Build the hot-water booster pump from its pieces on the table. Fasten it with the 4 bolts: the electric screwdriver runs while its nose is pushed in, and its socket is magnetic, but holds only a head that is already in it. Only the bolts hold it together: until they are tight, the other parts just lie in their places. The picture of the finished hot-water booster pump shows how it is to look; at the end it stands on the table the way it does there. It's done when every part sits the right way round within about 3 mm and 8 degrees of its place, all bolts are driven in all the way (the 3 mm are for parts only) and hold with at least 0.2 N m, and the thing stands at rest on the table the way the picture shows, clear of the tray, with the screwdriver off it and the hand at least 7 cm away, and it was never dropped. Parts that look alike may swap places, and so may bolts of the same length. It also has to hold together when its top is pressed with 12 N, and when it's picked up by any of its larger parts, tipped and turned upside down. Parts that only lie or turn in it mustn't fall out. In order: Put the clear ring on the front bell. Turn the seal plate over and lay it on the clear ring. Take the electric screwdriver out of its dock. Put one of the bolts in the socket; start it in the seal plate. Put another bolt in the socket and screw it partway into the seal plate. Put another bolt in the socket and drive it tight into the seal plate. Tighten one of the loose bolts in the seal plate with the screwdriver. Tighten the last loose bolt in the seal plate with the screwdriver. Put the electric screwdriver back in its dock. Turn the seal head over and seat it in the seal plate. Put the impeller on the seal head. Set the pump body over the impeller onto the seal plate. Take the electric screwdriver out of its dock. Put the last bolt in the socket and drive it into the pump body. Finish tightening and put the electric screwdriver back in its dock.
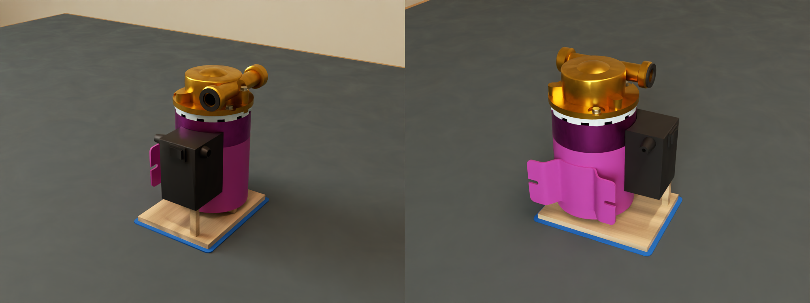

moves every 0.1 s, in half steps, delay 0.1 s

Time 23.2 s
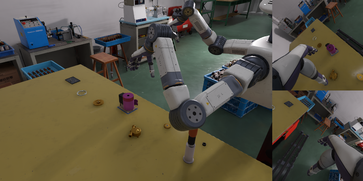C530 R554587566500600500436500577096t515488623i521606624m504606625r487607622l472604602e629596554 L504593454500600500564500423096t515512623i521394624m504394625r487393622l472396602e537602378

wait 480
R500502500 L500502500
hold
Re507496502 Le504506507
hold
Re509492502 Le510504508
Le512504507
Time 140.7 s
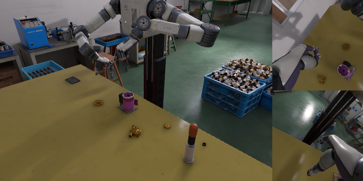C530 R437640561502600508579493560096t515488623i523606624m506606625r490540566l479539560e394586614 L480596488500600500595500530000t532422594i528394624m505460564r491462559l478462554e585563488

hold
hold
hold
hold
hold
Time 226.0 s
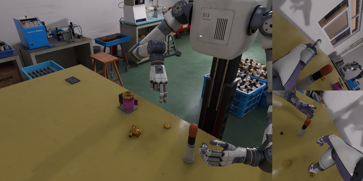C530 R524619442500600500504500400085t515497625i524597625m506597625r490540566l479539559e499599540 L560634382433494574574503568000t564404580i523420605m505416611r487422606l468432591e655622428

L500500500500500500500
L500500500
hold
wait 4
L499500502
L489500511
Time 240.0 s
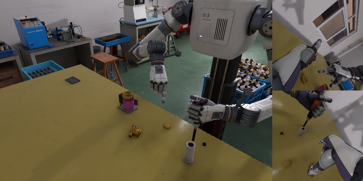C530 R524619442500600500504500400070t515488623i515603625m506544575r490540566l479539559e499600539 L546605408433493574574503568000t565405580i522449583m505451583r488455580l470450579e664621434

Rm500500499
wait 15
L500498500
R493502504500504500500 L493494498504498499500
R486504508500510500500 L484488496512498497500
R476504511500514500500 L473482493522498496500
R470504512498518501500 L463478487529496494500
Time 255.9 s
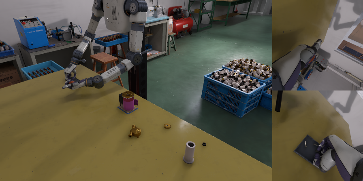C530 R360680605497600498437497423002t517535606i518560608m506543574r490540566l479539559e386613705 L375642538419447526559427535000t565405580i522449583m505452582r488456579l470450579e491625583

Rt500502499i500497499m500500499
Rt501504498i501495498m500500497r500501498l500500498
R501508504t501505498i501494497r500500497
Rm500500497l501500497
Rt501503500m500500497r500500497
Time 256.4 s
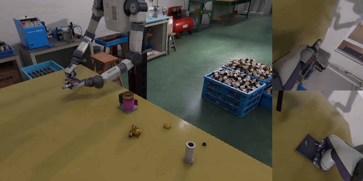C530 R360680605498600499437497423000t518540604i519555605m506543571r490540564l479539558e386613705 L375642538419447526559427535000t565405580i522449583m505452582r488456579l470450579e491625583

R501506502t499495503i499503503m500500503r500500503l500500502
Rt500498502i500500502m500500503r500500502
Rt500501500i500498501m500501500r499501500l499500500
R501508502i500497500m500500497r500500497l500500497
Rt500503499r500500497
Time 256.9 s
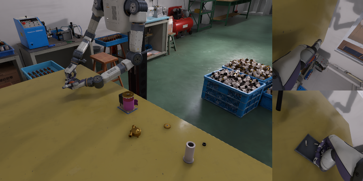C530 R360680605497600498437497423000t518539605i519554606m506543571r490540564l479539558e386613706 L375642538419447526559427535000t565405580i522449583m505452582r488456579l470450579e491625583

Rt500502500m500500497r500500497l501501498
Rm500500497r500500497l501501498
Rt500504498i500497499m500500497l500501498
Rm500500497r500501497l500500498
Ri501496499m500500497l500500498
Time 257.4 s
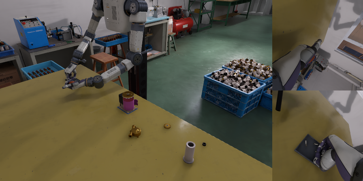C530 R360680605497600498437497423000t518539605i519553606m506543567r490540560l479540554e386613706 L375642538419447526559427535000t565405580i522449583m505452582r488456579l470450579e491625583

Rr500501498l500501498
Rm500501498r500501498
Rl500501499
Rr499501499l500501499
Rm500501499r499501499
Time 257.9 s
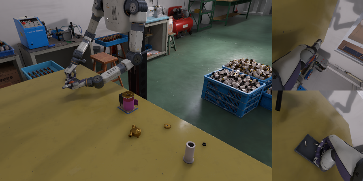C530 R360680605497600498437497423000t518540605i520553606m506544563r490542556l478541551e386613706 L375642538419447526559427535000t565405580i522449583m505452582r488456579l470450579e491625583

Re601548489
R503506503
R504502507t501504499r500501500
R499496504t501501501i500498500m500500501r500500501l500499501
R500490500m500499503r500500502l501499502
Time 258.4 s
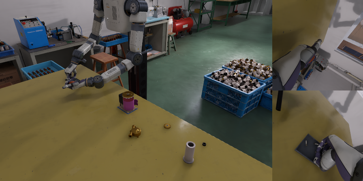C530 R360680605497600499437497423000t518540605i520553607m506545563r490543556l478542551e398619704 L375642538419447526559427535000t565405580i522449583m505452582r488456579l470450579e491625583

R500486500t501502500i500497499r500499502
R502484499m500499503r500499502l501499502
R502486499t500503499i500496498
R502492499t500504498m500501500
Rt500505498i501495497m500501499r500501499l500501499
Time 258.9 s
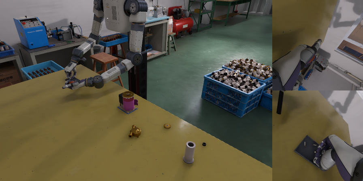C530 R360677605497600499437497423000t518540606i519553607m506544566r490541559l479540554e398619705 L375642538419447526559427535000t565405580i522449583m505452582r488456579l470450579e491625583

Rt500506497m500501498r500501498
Rm500500498l500501498
Ri501494496r500501498
hold
R505494496496504499500m500500499
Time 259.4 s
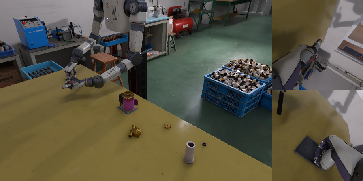C530 R360676605497600499437497423000t518540606i519553607m507545564r490543556l478542551e398618705 L375642538419447526559427535000t565405580i522449583m505452582r488456579l470450579e491625583

R510490491491512496500
R520490484486520494500
R528496482483526490500
R533498478478530489500
R533498478478532489500
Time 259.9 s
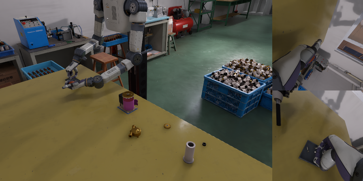C530 R365675601502599488426493433000t518540606i519553607m507545563r490543556l478542551e405621703 L375642538419447526559427535000t565405580i522449583m505452582r488456579l470450579e491625583

R535498476478532489500
R535500476478532489500l500500499e567512479
R537500475478532489500e548506485
R535498476478532489500e533504491
R537498475478532489500e533502491
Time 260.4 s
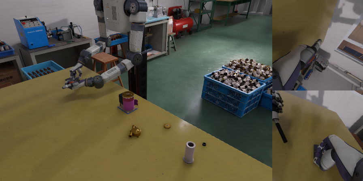C530 R375674594505594466408491461000t518540606i519553607m507545563r490543556l478542551e424625698 L375642538419447526559427535000t565405580i522449583m505452582r488456579l470450579e491625583

R537500477476532490500e533502491
R539498477476530490500e530500490
R537498477478530489500e527502486
R535498476478530489500t500505498e528502482
R531500477481530491500e528502480
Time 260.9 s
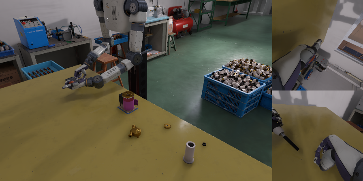C530 R384673587501585447401495489000t518540606i519553607m507545563r490543556l478541551e431625695 L375642538419447526559427535000t565405580i522449583m505452582r488456579l470450579e491625583

R527506478483526490500e519502480
R524516481486520494500e507502481
R513524488491512496500e495502489
R507526496
R501518502e488500501
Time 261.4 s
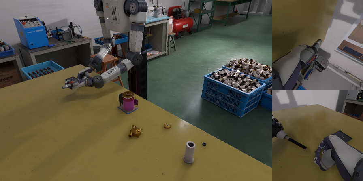C530 R388677583497579439400499504000t518540606i519553608m507545563r490543556l478541551e433626691 L375642538419447526559427535000t565405580i522449583m505452582r488456579l470450579e491625583

hold
hold
hold
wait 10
L501500502
L501506510
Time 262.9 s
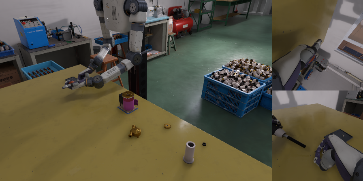C530 R389678583497579439400499504000t518540606i519553608m507545563r490543556l478541551e432626691 L375642538419447526559427535000t565405580i522449583m505452582r488456579l470450579e491625583

L501512518502498499500
L503518524
L503520524502496501500
L501516520
L500510516
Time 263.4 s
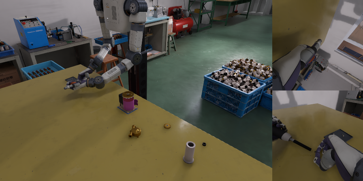C530 R389678583497579439400499504000t518540606i519553608m507545563r490543556l478541551e432626691 L376646543419446524559428536000t565405580i522449583m505452582r488456579l470450579e490626588

L501504510
hold
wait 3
L501500502
L501500504
L502500506
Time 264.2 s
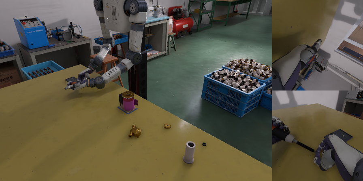C530 R389678583497579439400499504000t518540606i519553608m507545563r490543556l478541551e432626691 L376647545419446524559428536000t565405580i522449583m505452582r488456579l470450579e491626589

L499500504
L499502504
hold
L501502504l500501499
Rt501504498 L502502506
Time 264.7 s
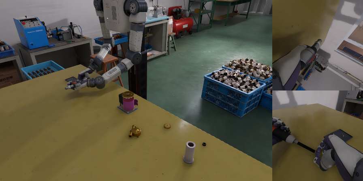C530 R388678583497579439400499504000t517540606i519553608m507545563r490543556l478541551e432626692 L376647546419446524559428536000t565405580i522449583m505452582r488456579l470450578e491626590

Ri502493495
L499500504
L499500504
L500502506
hold
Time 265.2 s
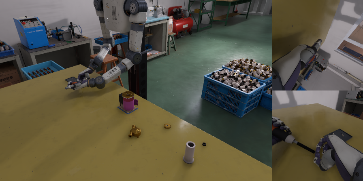C530 R388679583497579439400499504000t518540606i522552607m507545563r490543556l478541551e432626692 L376647546419447525559428536000t566405580i522449583m505452582r488456579l470451578e491626590

L500502506502500499500
hold
hold
Rt501505498 L497502505
L497504505
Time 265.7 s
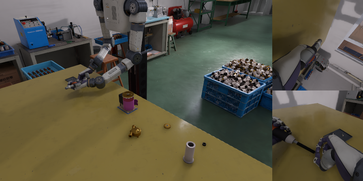C530 R389679583497579439400499504000t518540606i522552607m507545563r490543556l478541551e432626692 L376647546419447525559427536000t566405580i522449583m505452582r488456579l470451578e491626590

hold
L502502506
L504500505
L504500507
hold
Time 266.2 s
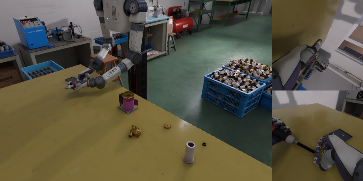C530 R389679583497579439400499504000t518539607i522550606m507545563r490543556l478541551e432626692 L376648547419447525559428536000t566405580i522449583m505452582r488456579l470451578e491626590

Ri498498500 L501504504l501501499
Rt500504498i498499501m500500501r500500501l501500501
Rm500500502r500499502l501499502 L499502504
Rt501505497i500497499m500500503 L499500504i500501496
Rt501506497m500500501l500500501
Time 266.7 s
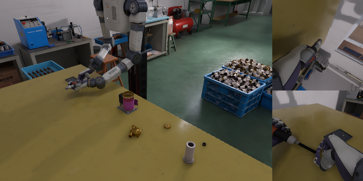C530 R389678583497579439400499504000t517540607i519550607m507545565r490542558l479541552e432626692 L376648547419446525559428536000t566405580i522449583m505452582r488456579l471451578e491626591

Rt501507497i501496498
Rt501507496i501495497m500500499r500501499l500501499
Rm500500498r500501498
hold
hold
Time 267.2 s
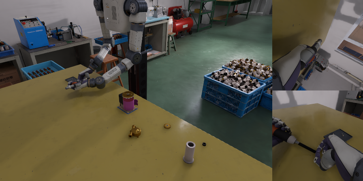C530 R389678583497579439400499504000t517541606i519551607m507545563r490543556l478542551e432626692 L376648547419446525559428536000t566405580i522450583m505452582r488456579l471451578e491626591

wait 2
L498498501
Rm500501500 L499496496
L497494490
L499492488
L500492485
L501492487
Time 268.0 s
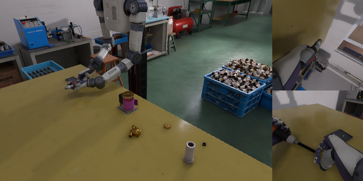C530 R389678583497579439400499504000t517541606i519551607m507545563r490543556l478542551e432626691 L376647545419446525559428536000t566405580i522450583m505452582r488456579l471451578e490626589

L500494492
hold
Rt501504498i501497498
Rm500499502r500499501l501500501
Rm500499503r500499502l501499502
Ri500498499
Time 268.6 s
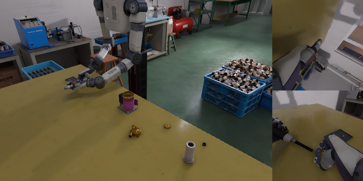C530 R389678583497579439400499504000t518541606i520551607m507545564r490543557l479541552e432626691 L376646544419446525559428536000t566405580i522450583m505452582r488456579l471452578e491626588

Rt500500499i499501500m500499504r500498503l501499503
Rt500495500i499507500m500500506r500497504l500499504
Rt500492500i499510500m500500504r500499507l500499503
Rt500492501i499510501r500500505
Ri499505501m499500502l500500502 Ll500501499
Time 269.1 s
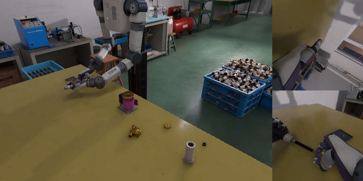C530 R389678583497579439400499504001t518536606i519558607m507544570r490540564l479540556e432626691 L376646544419446524559428536000t566405580i522450583m505452582r488456579l471452578e491626588

Rt500498500m499499504r500500502l500500502
hold
Rm500500502l500500502
L499498498
L499496496l500501499
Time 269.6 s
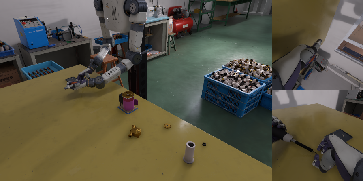C530 R389678583497579439400499504005t518532606i518562608m506543574r490540566l478539559e432626691 L376646544419446524559427536000t566405580i522450583m505452582r488456579l471452577e491626588

L499494490
L501490487
L500488484
L498486486
hold
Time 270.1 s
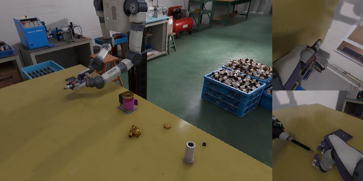C530 R389678583497579439400499504005t518532606i518562608m506543574r490540566l478539560e432626691 L376644540419446524559427535000t566405580i522450583m505452582r488456579l471452577e491625586

hold
L500498500
hold
hold
hold
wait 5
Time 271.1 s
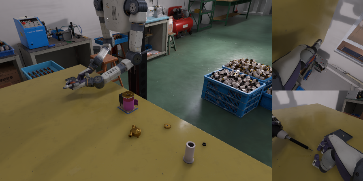C530 R389678583497579439400499504005t518532606i518562608m506543574r490540566l478539560e432626691 L376643540419446524559427536000t566405580i522450583m505452582r488456579l471452577e491625586

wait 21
R500496500 L500492500
R500486500e490500503 L500474500
R501474502e480500510 L504454507498502501500
R504464507502498499500e467500515 L507438527488508503500e540502489
R511462516508496500500e460498521 L511434549479512508500e546500485
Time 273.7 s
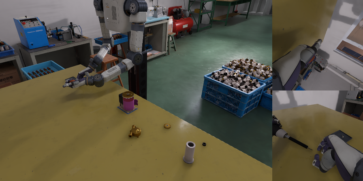C530 R388676583497579439400499504005t518532606i518562608m506543574r490540566l478539560e430626692 L376639540420446525559428536000t566405580i522450583m505452582r488456579l471452577e493626585

R518466528515494502500e463496525 L511440563474516511500
R522472535519494503500 L511448570470518512500e531498491
R524478541523492502500 L510450574468520513500e526498489
R524482541523492502500 L509450572468520513500e523496485
R526484543523490502500 L510452568470518512500r500500497e522496475
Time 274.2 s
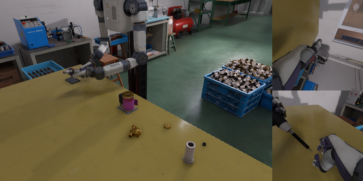C530 R393668590498586449400498500005t518532606i518562608m506543574r490540567l478539560e424625698 L379624557429448548571443542000t566405580i522450583m505452582r488456579l471453577e503625583

R530484541523490502500e518496520 L510450568470520512500
R528484540523492502500 L510452566470520512500
R528486542523492502500 L510450568468520513500
R526486543523490502500 L511450570468518513500l500501499e505496482
R527486544523490502500 L509450572468518513500
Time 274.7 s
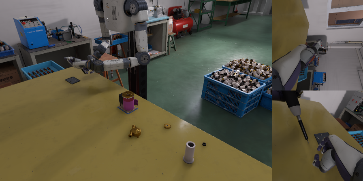C530 R401664603500595470401497490005t518532606i518562608m506543574r490540567l478539560e428623704 L383611577447458574584465541000t566405580i522450583m505452582r488457579l471453577e507624577

R524486541523492502500 L508452573470520512500
R523486537521494502500 L508450575470520512500
R521490532519494501500 L508450573468518513500i500501496
R521492530516494500500 L508450568470518512500
R518492528515494500500 L507454562472518512500
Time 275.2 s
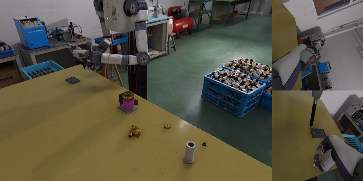C530 R407661613500599488401498483005t518532606i518562608m506543574r490540567l478539560e430622707 L385599596464475590593486534000t566405580i522450583m505453582r488457579l471453577e505623571

R515492525513494501500e498496507 L507462556476516511500
R514494521511496501500 L508468550477512508500
R511496518511496501500 L505470542481510507500
R510498514509498502500 L505474532487508506500
R507498509506498500500 L502482522491506505500e487494483
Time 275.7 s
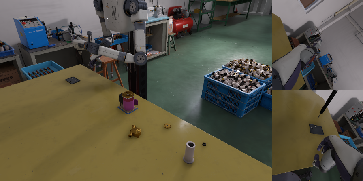C530 R410659620500600499402499479005t518532606i518562608m506543574r490540567l478539560e430622709 L388591609476490597597499524000t566405580i522450583m505453582r488457579l471453577e501621566

hold
L501498502496500501500
hold
hold
hold
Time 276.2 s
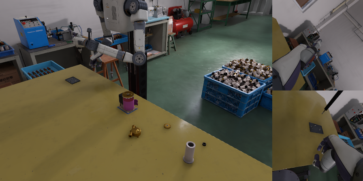C530 R411659620500600500402500478005t518532606i518562608m506543574r490540567l478539560e430622709 L388589611478493597598502522000t566405580i522450583m505453582r488457579l471453577e500621565

B500501500
B500506500
R502500499 L500498500 B500514500
B500522500
B500530500
B500537500
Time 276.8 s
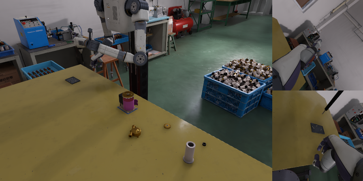C530 R414659617500600500402500479005t518532606i518562608m506543574r490540567l478539560e434622705 L391589609478493597598501522000t566405580i522450583m505453582r488457579l471453577e503621561

B500544499
B500551499
B500557499
B500561500
B500566500
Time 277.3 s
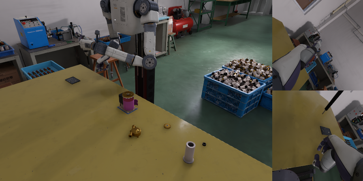C530 R432659597500600500402500479005t518532606i518562608m506543574r490540567l478539560e454622683 L409589589478493597598502522000t566405580i522450583m505453582r488457579l471453577e523621539

B500570499
B500572499
B499573499
B499576500
B500577499
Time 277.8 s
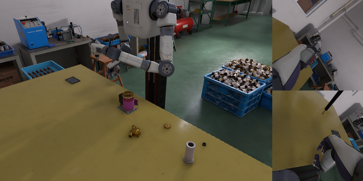C530 R456659571500600500402500479005t518532606i518562608m506543574r490540567l478539560e479622656 L433589562479493597598502522000t566405580i522450583m505453582r488457579l471453577e548621512

B500576499
B500574499
B500572500
B499569500
B499566499
